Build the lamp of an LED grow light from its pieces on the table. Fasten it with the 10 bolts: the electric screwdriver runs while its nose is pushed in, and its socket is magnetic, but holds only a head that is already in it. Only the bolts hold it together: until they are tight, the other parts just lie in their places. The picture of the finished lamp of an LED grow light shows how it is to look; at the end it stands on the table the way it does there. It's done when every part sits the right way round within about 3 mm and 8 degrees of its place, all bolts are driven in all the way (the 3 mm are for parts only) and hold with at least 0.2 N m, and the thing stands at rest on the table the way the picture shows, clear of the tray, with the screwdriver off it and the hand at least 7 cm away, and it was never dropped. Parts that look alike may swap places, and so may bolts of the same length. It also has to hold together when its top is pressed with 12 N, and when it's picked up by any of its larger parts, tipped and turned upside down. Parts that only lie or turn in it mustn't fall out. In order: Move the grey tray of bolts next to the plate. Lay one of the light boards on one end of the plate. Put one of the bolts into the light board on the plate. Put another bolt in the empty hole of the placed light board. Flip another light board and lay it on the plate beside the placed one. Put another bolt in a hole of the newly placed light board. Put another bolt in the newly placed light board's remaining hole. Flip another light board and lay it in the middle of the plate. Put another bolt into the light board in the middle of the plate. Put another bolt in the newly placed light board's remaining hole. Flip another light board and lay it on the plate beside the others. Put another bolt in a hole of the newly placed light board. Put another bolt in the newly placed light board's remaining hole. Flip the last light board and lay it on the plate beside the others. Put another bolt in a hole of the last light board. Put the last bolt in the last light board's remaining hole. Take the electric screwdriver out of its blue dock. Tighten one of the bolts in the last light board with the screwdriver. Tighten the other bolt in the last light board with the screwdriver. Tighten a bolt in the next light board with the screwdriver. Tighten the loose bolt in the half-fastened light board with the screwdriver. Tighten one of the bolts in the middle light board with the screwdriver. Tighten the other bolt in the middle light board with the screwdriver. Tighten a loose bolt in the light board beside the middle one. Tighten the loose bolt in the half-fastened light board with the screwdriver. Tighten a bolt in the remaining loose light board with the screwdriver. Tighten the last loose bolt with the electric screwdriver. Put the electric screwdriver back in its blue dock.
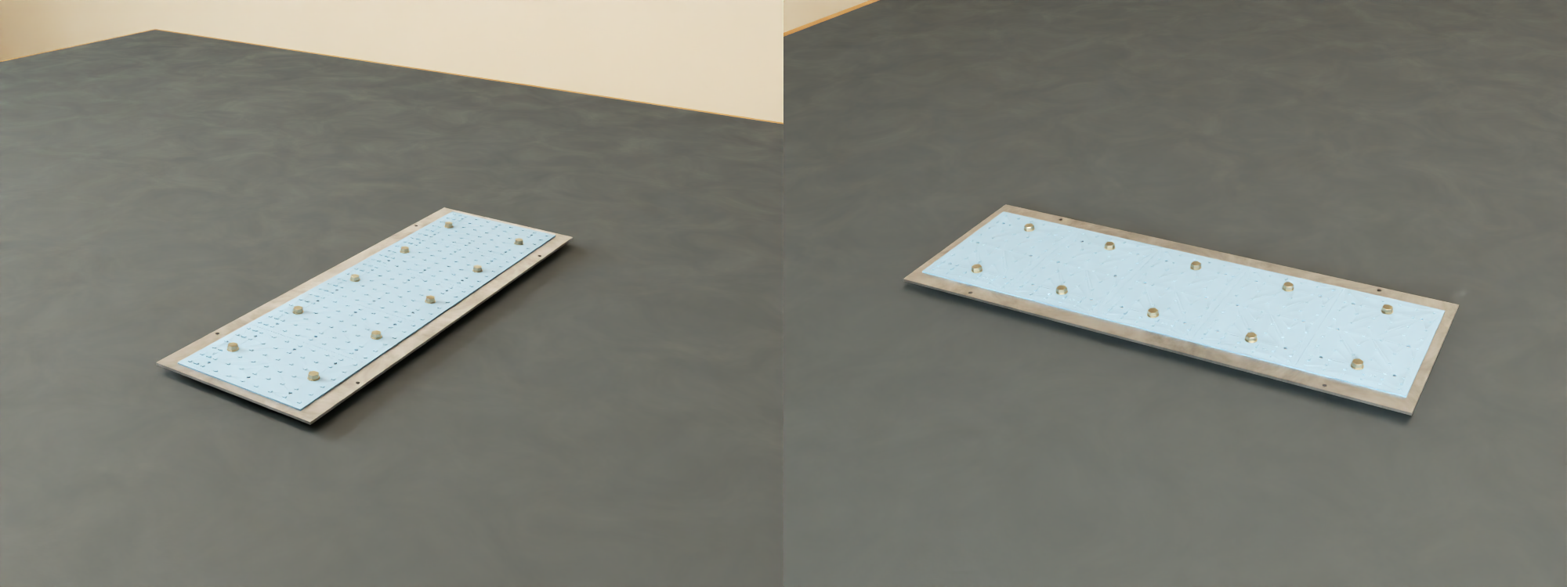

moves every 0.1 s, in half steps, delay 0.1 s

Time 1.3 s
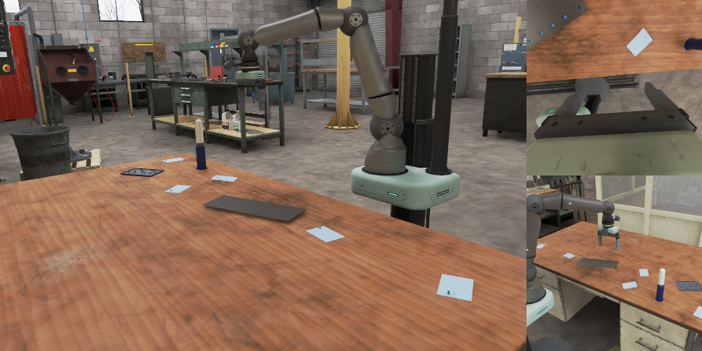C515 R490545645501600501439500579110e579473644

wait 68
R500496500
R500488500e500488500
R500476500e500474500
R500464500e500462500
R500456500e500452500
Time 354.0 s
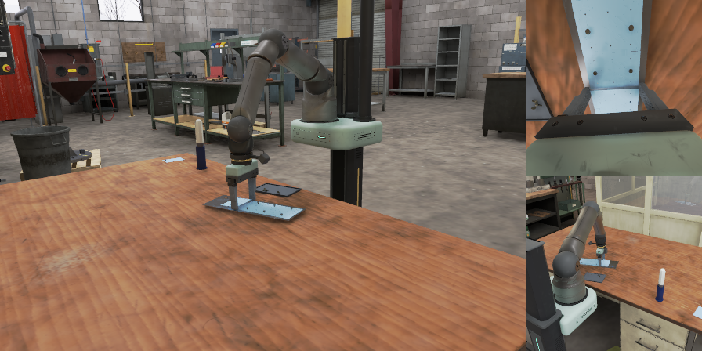C515 R483610573499600501449501414089e510489633

hold
hold
hold
hold
hold
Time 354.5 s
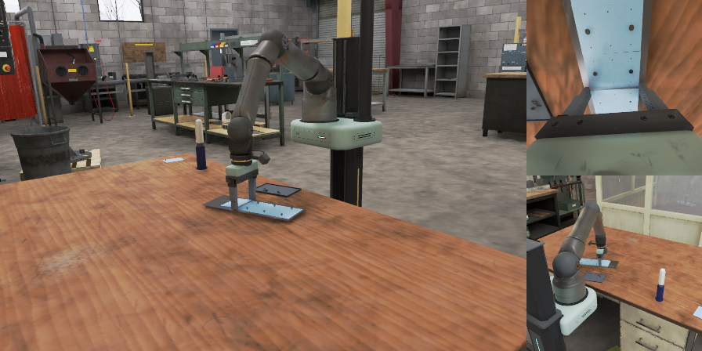C515 R483610573499600501449501414089e510490633

R500500500500500500514
R500500500500500500503
R500500500500500500496
hold
R500500500500500500506
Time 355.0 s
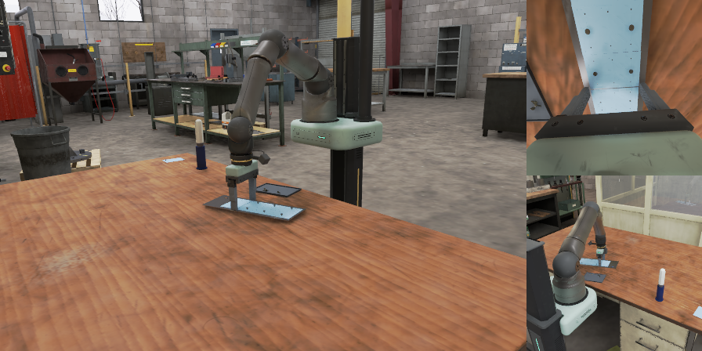C515 R483610573499600501449501414096e510490633

hold
hold
R500494500
R500486500
R500476500
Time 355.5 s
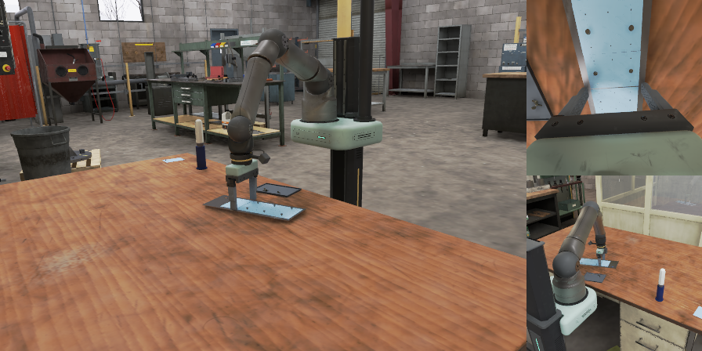C515 R483609573499600501449501414098e510489634

R500466500
R500466500
R499474502
R499486502
hold
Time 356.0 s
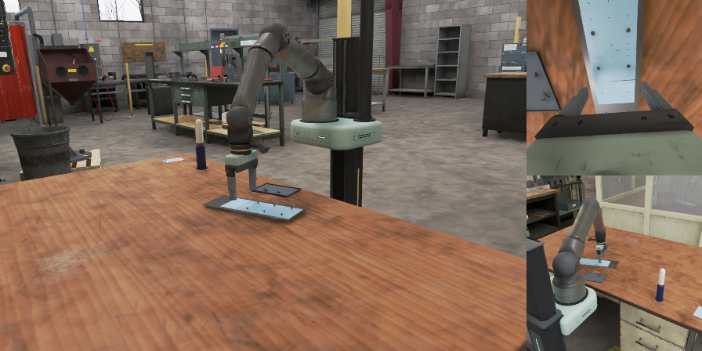C515 R482602573499600501449501414098e511484636

hold
hold
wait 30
R500496500500500500460
R502488501500502500460
R503480503501508503460
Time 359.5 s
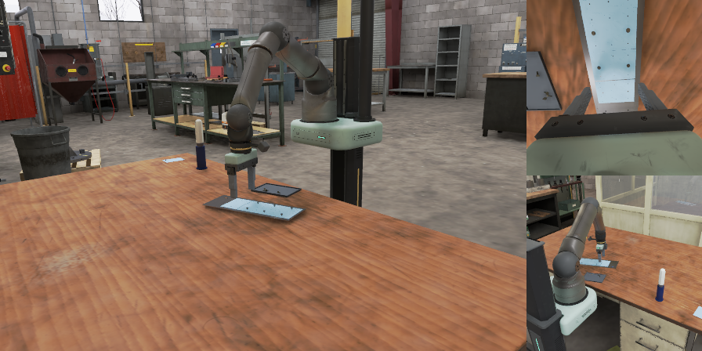C515 R483600573499600501448501415058e511483636

R503476508505516504460
R503476514508528506467e534484491
R504482521514542508500
R506486527517552512500
R506492531519558512500
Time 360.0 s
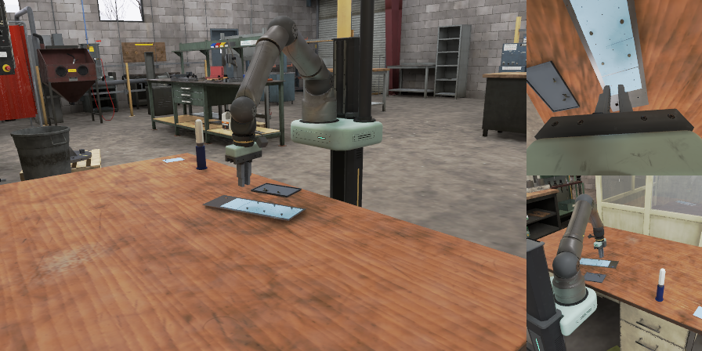C515 R484595578494599512423503436013e521479633

R510496533519560512500
R512498533519560511500
R512500533521562507500
R511502535523562503500
R513502536522560501500
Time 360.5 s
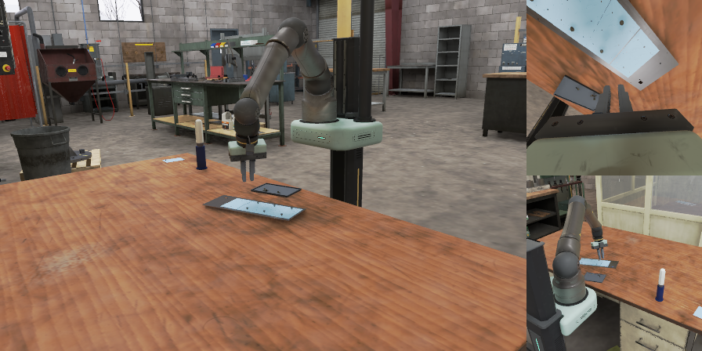C515 R487594588500594534400503491013e526483628

R516500533523560497500
R519502532522562494500
R518502529522560494500
R518498529521560492500
R519500528518562488500
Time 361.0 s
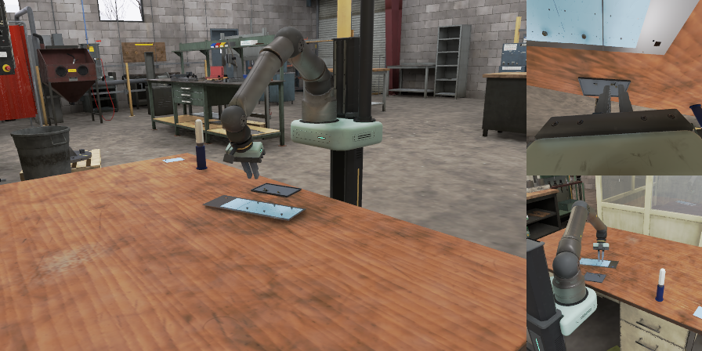C515 R492594597528585545413502549013e521490627

R518502525517560486500
R517504520516560483500
R518504519512562481500e462510517
R517504522511562481500
R515504522511560481500
